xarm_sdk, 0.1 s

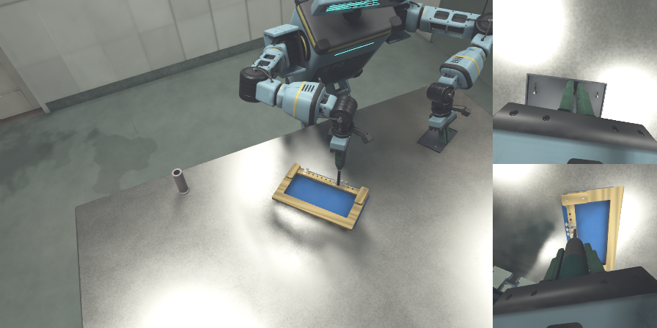R 553 -260 184, 1 1 -100, 72 -69 0, 36. L 522 224 18, 31 12 -94, 36 -93 0, 7. Base. Camera 1320 -745 1197, -65 14 -75, 33 93 -12
right.set_servo_cartesian([553.3, -259.6, 183.5, 180.0, -0.7, 46.4])
right.set_gripper_position(279)
left.set_servo_cartesian([521.8, 223.9, 17.7, -179.9, -19.8, 21.2])
left.set_gripper_position(57)
base.move(0.0, 0.0, 0.0)

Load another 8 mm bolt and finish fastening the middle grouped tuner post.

right.set_servo_cartesian([553.3, -259.6, 183.5, 179.9, -0.9, 46.3])
right.set_gripper_position(0)
left.set_servo_cartesian([520.9, 224.4, 16.7, -179.9, -19.7, 21.1])
left.set_gripper_position(3)
base.move(-0.1, -0.2, 0.0)
